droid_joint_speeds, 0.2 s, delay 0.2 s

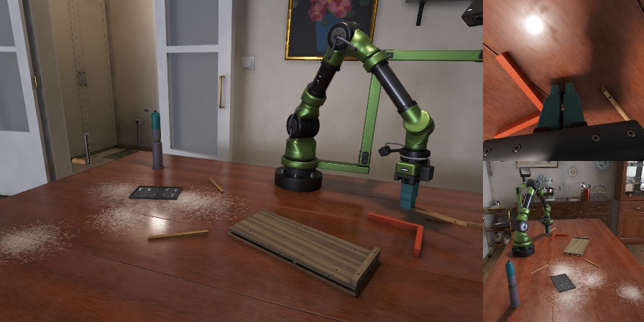R joints -43 23 19 119 -21 43 0, 180 322 51, 0 5 -100, -84 54 3, 9. Camera 1030 119 371, -91 -30 -27, -32 95 3

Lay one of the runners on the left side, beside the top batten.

[0.68, -0.32, -0.03, 0.13, 0.82, 0.03, -0.23, 0.94]
